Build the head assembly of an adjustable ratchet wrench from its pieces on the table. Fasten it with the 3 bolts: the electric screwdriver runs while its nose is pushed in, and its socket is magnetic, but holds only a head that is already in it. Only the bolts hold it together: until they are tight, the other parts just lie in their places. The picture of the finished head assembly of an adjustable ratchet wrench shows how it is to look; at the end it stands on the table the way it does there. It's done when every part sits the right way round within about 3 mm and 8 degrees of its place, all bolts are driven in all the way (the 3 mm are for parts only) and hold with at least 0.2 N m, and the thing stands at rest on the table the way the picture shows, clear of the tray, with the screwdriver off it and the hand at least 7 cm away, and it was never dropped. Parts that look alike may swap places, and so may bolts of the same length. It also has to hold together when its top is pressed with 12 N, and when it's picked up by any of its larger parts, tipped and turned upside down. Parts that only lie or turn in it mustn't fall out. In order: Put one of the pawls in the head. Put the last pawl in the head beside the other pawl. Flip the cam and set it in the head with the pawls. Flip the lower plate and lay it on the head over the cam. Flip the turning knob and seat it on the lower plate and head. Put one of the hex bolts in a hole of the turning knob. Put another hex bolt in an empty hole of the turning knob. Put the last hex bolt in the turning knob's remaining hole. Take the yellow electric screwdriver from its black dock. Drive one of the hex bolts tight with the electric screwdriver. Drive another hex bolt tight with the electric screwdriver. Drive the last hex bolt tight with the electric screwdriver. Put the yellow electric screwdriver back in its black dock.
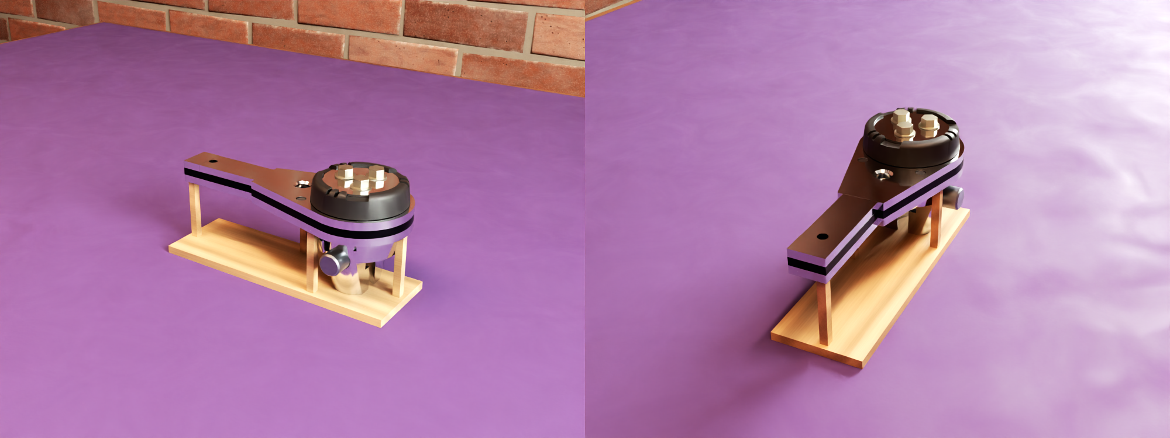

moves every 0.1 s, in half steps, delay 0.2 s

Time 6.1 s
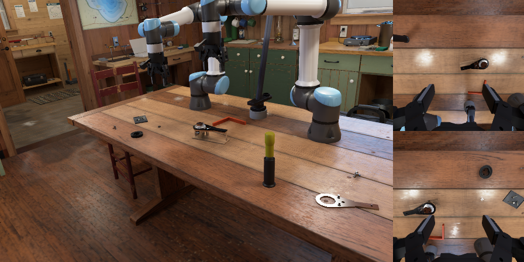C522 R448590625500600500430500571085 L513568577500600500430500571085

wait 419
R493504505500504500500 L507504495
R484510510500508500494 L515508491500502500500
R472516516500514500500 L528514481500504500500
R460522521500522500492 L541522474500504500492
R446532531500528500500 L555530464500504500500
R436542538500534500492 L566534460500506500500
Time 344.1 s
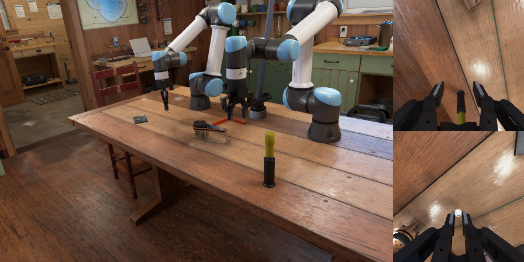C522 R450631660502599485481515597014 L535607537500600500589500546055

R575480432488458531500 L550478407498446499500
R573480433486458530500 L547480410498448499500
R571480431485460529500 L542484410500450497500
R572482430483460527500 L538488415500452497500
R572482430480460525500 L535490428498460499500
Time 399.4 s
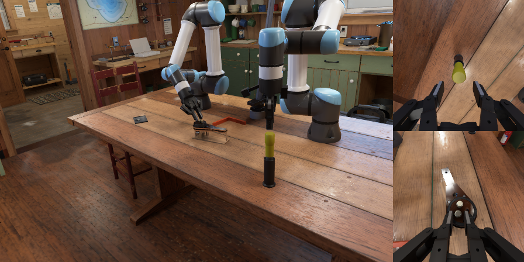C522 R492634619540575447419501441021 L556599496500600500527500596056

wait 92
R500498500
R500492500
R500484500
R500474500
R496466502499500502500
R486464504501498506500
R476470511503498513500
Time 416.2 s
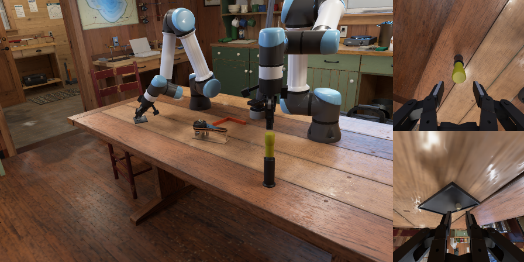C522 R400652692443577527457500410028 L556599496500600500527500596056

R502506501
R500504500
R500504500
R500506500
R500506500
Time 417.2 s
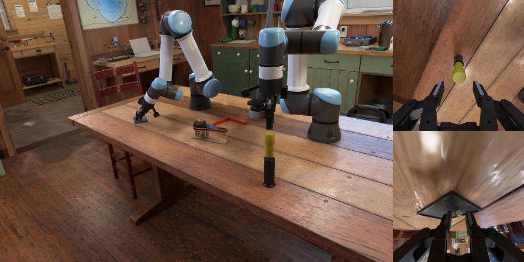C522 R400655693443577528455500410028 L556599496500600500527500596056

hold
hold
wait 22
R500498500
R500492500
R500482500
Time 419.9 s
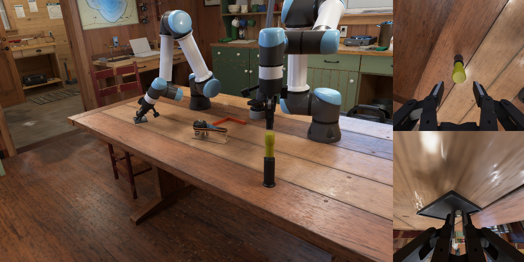C522 R400655693443577528455500410014 L556599496500600500527500596056

R500472500
R502464494500500497500
R508460484499496492500
R517462470497490487500
R528470453495486481500
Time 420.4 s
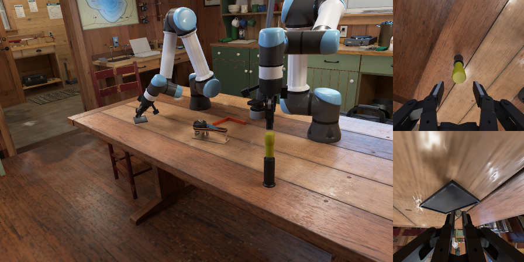C522 R400649692443578528456500410014 L556599496500600500527500596056

R538482438493484474500
R548492425492480468500
R557498417491478464500
R565496414489478463500
R568496416491478464500
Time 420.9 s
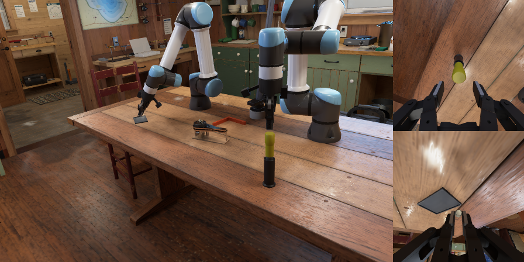C522 R409643678456588518468504405014 L556599496500600500527500596056

R572494417492480462500
R574492421493482461500
R576490425493482461500
R576488428493484461500
R577484431495486462500
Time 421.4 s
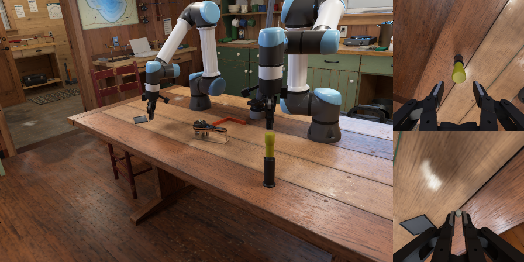C522 R428641655486599506489505401014 L556599496500600500527500596056

R580478433495488462500
R579476438496490463500
R582474440497490462500
R582472443499490463500
R584468444499492463500
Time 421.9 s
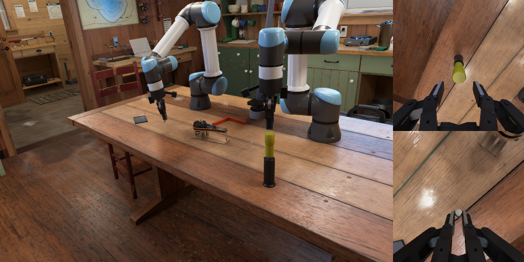C522 R449636637519598502503502400014 L556599496500600500527500596056

R583466446501494464500
R583466446502496463500
R579468451502496466500
R572474456502496468500
R560484464503498474500
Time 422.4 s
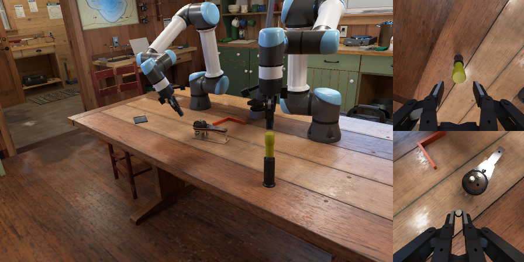C522 R473627622548587505511500401014 L556599496500600500527500596056

R547498471504500480500
R531514481501500486500
R516526490500500490500
R507530495
R501524498
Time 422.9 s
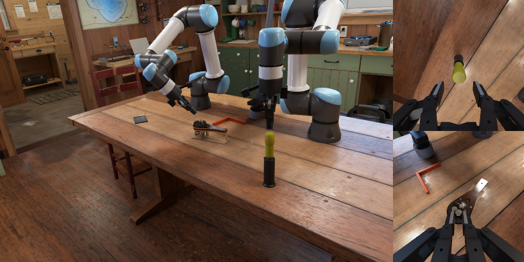C522 R488624613565575509513501401014 L556599496500600500527500596056

R498518499
R498510499
hold
hold
hold
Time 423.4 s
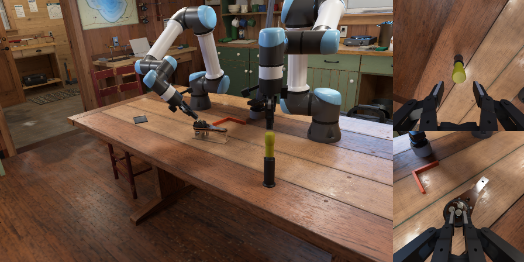C522 R489630612567574509513501401014 L556599496500600500527500596056

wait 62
R500502500
R500504500
R501504498499500502500
R501504498
R500504500
R499504502
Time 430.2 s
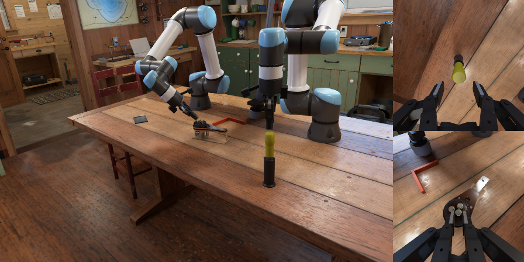C522 R489630612566574509513500401014 L556599496500600500527500596056

R500506500
R500506500
R500506500
R499506502
R499506502
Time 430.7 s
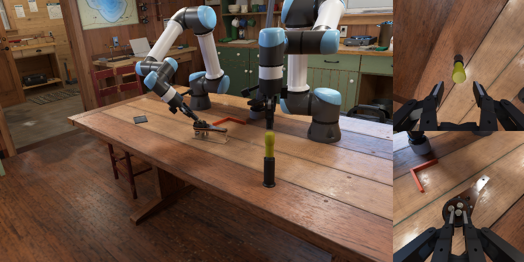C522 R489632612566575509513500401014 L556599496500600500527500596056

R500506500
R500506500500500500500
R500506500
hold
hold
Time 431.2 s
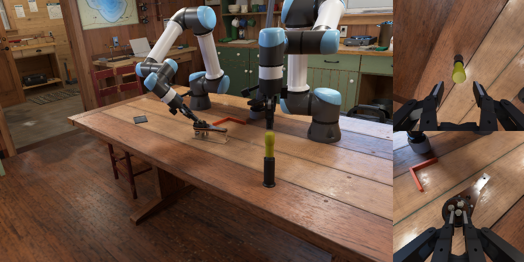C522 R489633612566575508513500401014 L556599496500600500527500596056

hold
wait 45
R500500500500500500515
R500500500500500500507
hold
hold
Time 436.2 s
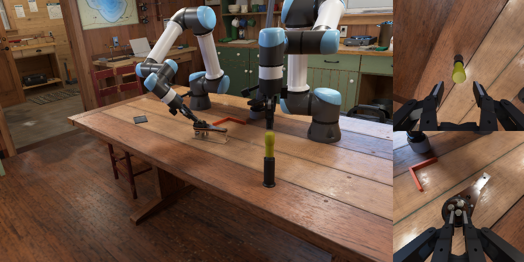C522 R489634612566575508513500401014 L556599496500600500527500596056

hold
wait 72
R500498500 L500502500
R500494500 L499510502
R500486500 L500520503
R500478500 L500534503
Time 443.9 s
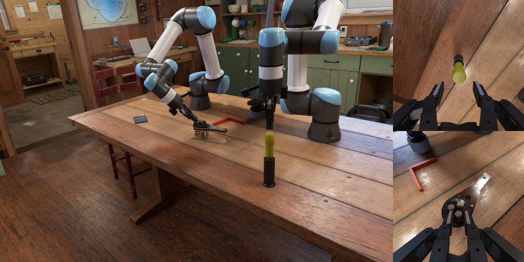C522 R489634612566575508513500401021 L556599496500600500527500596056

R500470500 L502542501
R499464502 L500546503
R498460499 L499540502
R500466500 L498528499
R501472498 L500516500
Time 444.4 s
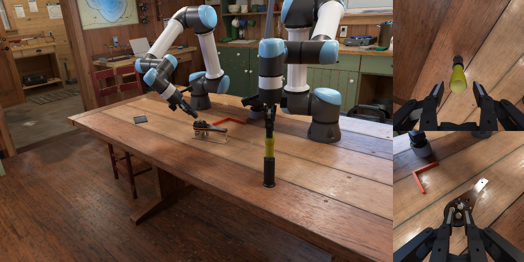C522 R488627612566575508513500401021 L556609497500600501527499596056

R501478498 L500506500
R500488500
R500496500
hold
hold
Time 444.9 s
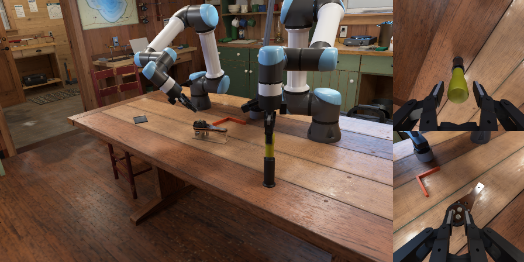C522 R488620612566575508513500401021 L555613497500600500527500596056

L500500500500498500500
hold
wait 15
L500502500
L500506500
L500508500
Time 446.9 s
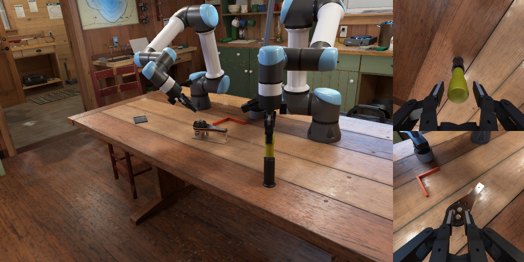C522 R488620612566575508513500401021 L555613497500600500526500596056

L500510500
L500510500
L500508500
L500504500
hold
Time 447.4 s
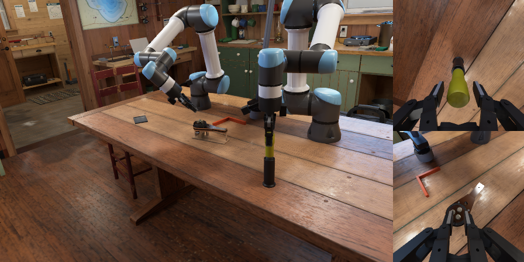C522 R488620612566575508513500401021 L555615497500600500526500596056

L500500500500500500465
hold
hold
hold
hold
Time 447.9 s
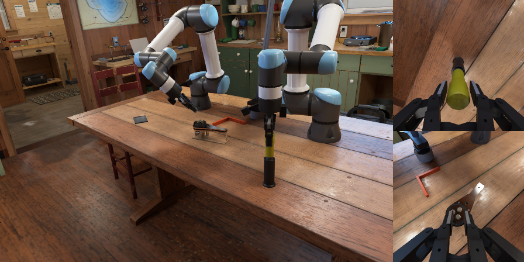C522 R488620612566575508513500401021 L555615496500600500526500596034

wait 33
R499500502
R494498508499500502500 L500494500
R485498516499502504500 L499486502
R474496525498504509500 L499472502
R461492535497506513500 L500458500
R450488549498508519500 L501446498
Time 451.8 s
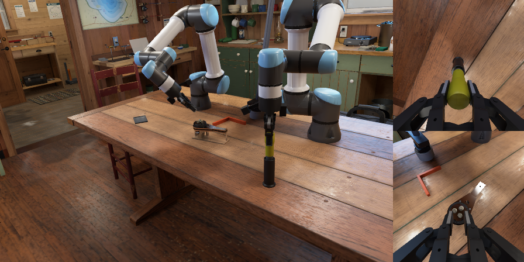C522 R487620614565575508512500401021 L555614497500600500526500596034

R438484560497508523500 L501436498
R433482564497510526500 L500432500
R427482567499512527500 L500428500
R426480572500512528500 L500426500
R428478573501512527500 L499430502
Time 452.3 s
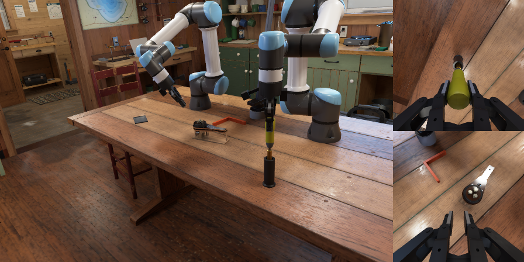C522 R472616628551586501504498400021 L555600497500600500526500596034

R428478570501512527500 L495440509
R426480572503512528500 L489448520
R428480573506514528500 L480458538
R429482571509516528500 L471472551
R431484570507516526500 L461486567
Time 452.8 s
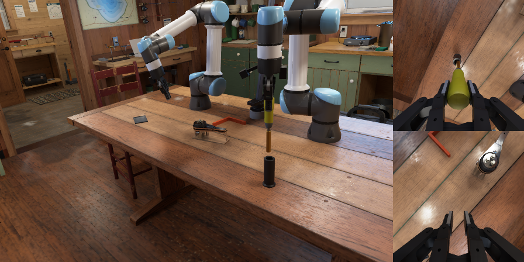C522 R452611647529596495493497400021 L554582499500600500526500596034

R436484566507514526500 L458496577
R446488557506512521500 L456498586
R458490546506510518500 L453500590
R473494530506506512500 L454502589
R482496519504504508500 L456502593
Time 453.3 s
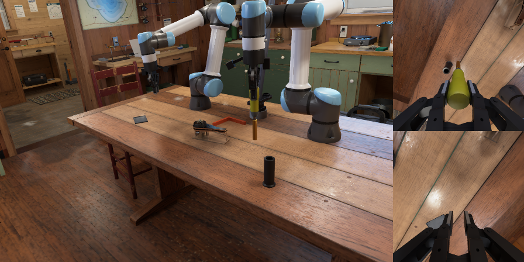C522 R435606666507600498479499402021 L544579518500600500526500596034

R491498508 L455500590
L453498593
L453500593
L453502590
L453502590
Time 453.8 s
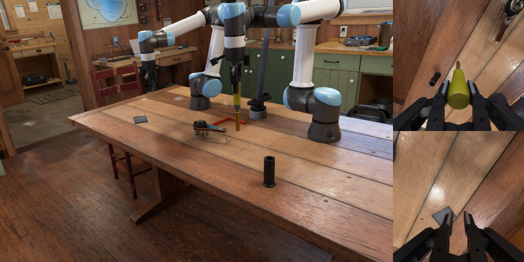C522 R430605670500600500476500403021 L531579544500600500526500597034

L454502592
L456502593
L454502592
L454500589
L451502589500500500500
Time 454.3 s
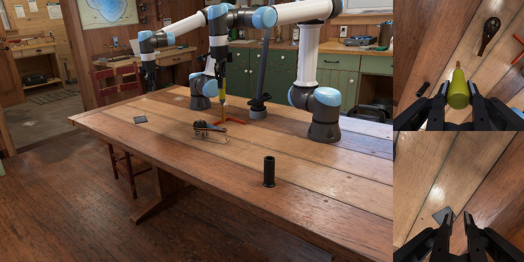C522 R430605670500600500476500403021 L519580569500600500526500596034

L454500589
L454500589
L454500589
L455504584
L463510571
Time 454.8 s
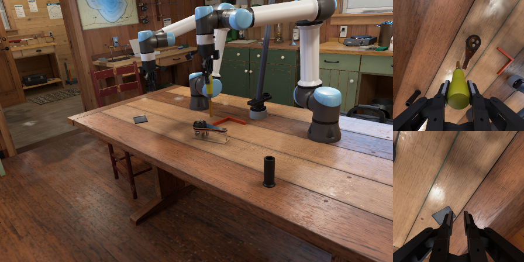C522 R430605670500600500476500403021 L506581594501600500526500597034

L470518556
L477524538
L484526523
L494526511
L499524502
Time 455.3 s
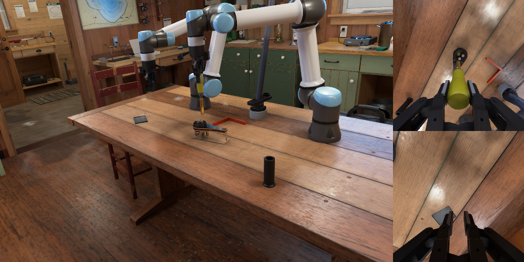C522 R430605670500600500476500403021 L497585612501600500526500597034

L501518498
L500510500
L500504500
hold
hold
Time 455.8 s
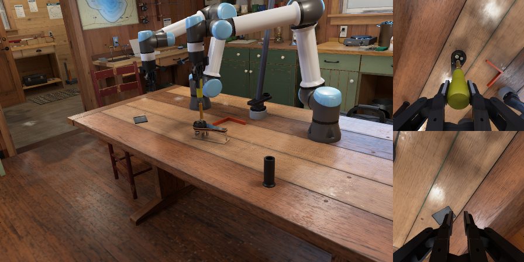C522 R430605670500600500476500403021 L496591613500600500526500597034

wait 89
L500502500
L498508499
L498510499
L500510500
L499512502
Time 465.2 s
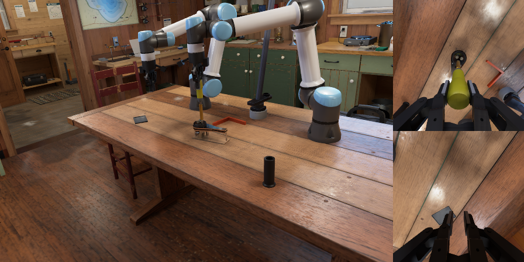C522 R430605670500600500476500403021 L496592613500600500526500596034

L500514500
L500512500
L500506500
L500508500
L500508500
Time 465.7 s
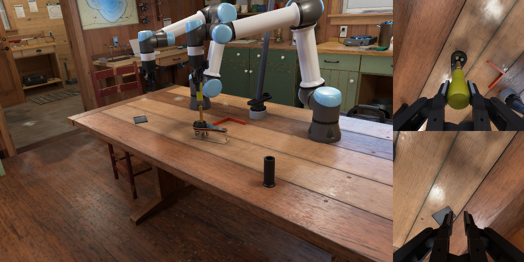C522 R430605670500600500476500403021 L496594613500600500526500597034

L500510500
hold
hold
L502508501
L502510501
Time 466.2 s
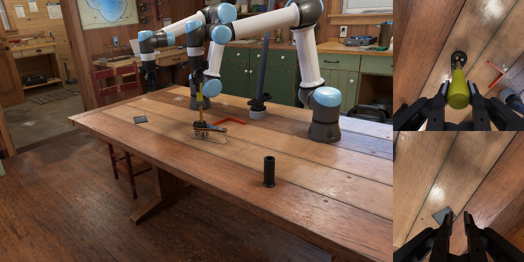C522 R430605670500600500476500403021 L496595613501600500526500597034

L500510500
hold
hold
L501510498
hold
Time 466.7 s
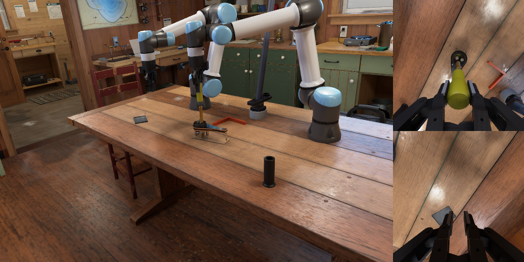C522 R430605670500600500476500403021 L496595613501600500526500597034

hold
hold
L500510500
hold
L500510500
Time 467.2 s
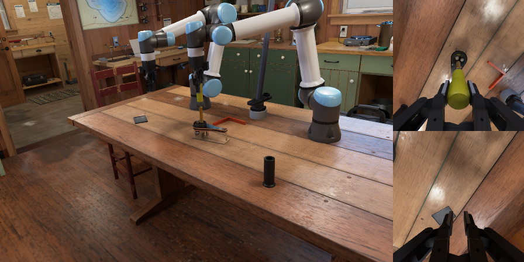C522 R430605670500600500476500403021 L496596613500600500526499597034

hold
hold
L500510500
hold
hold
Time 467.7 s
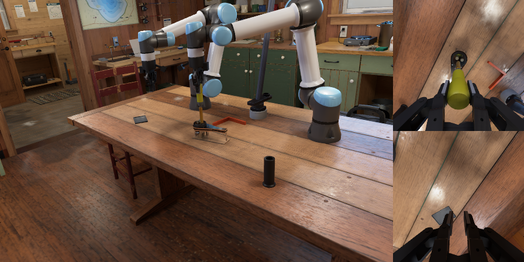C522 R430605670500600500476500403021 L496596613501600500526499597034

L501510498
hold
L500510500
hold
hold
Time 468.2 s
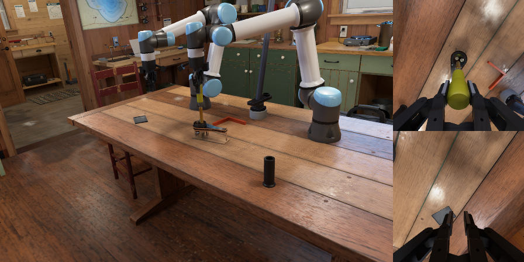C522 R430605670500600500476500403021 L496597613501600501526499597034

hold
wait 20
L500506500
L500502500
L502490501
L502480501
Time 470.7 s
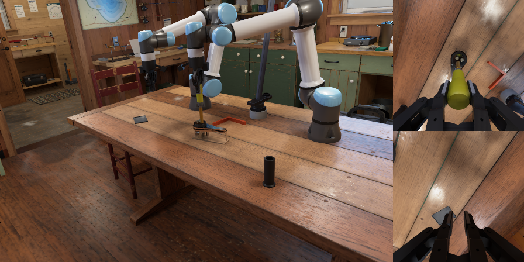C522 R430605670500600500476500403021 L496596613501600501526499597034

L497476503
L495472506
L493482512
L491492518
L492500519
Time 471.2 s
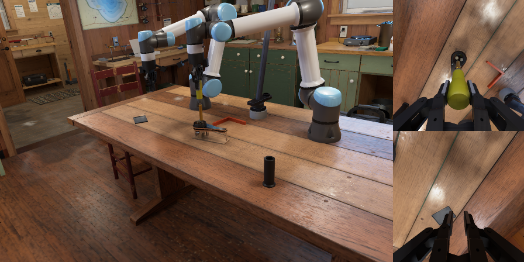C522 R430605670500600500476500403021 L496592614500600500526500597034

L493498515
hold
hold
hold
hold
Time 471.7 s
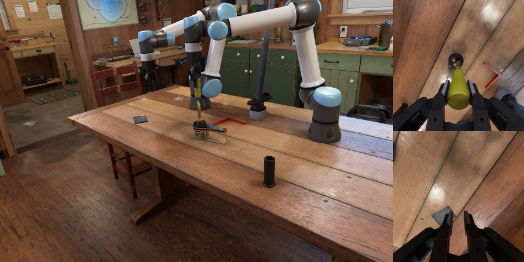C522 R430605670500600500476500403021 L494591617500600500526500596034

hold
L499498502
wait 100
L500502500
L500508500
L503512500
L502512501
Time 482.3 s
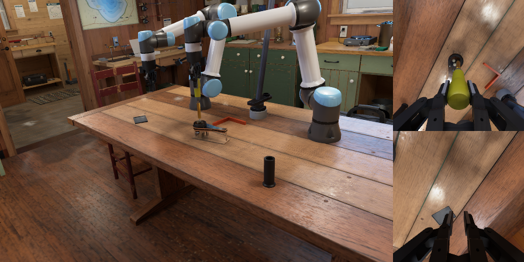C522 R430605670500600500476500403021 L493591617500600500526500596034

L500512500
L500514500
hold
L500504500
L500508500
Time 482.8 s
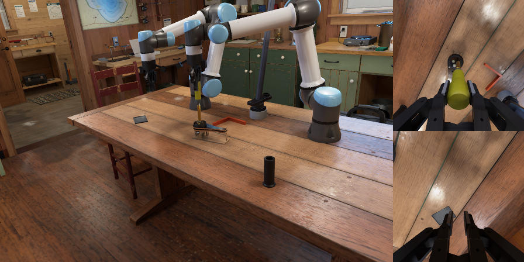C522 R430605670500600500476500403021 L494594618500600500526500597034

L500510500
hold
L501510498
hold
hold
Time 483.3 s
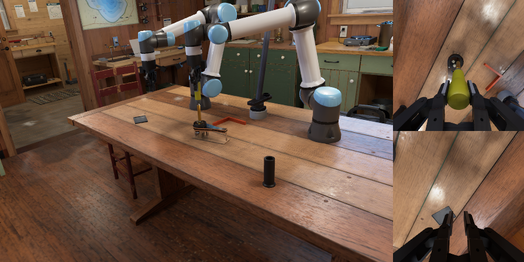C522 R430605670500600500476500403021 L494595618500600500526500597034

L500510500
hold
hold
L500508500
L500510500
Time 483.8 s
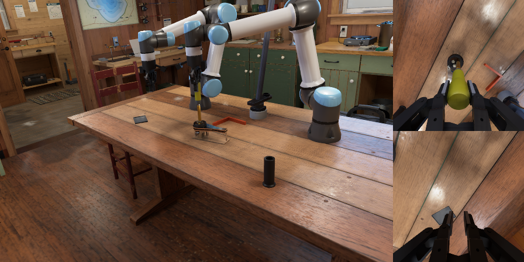C522 R430605670500600500476500403021 L494595617500600501526499597034

hold
L500510500
hold
hold
hold
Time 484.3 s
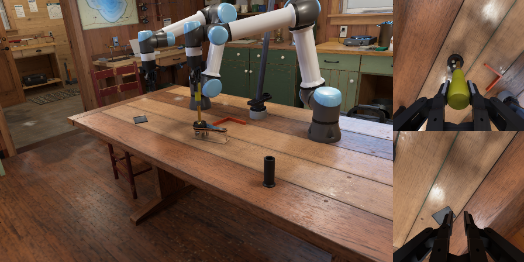C522 R430605670500600500476500403021 L494596617500600500526499597034

L500510500
hold
hold
hold
L501510498
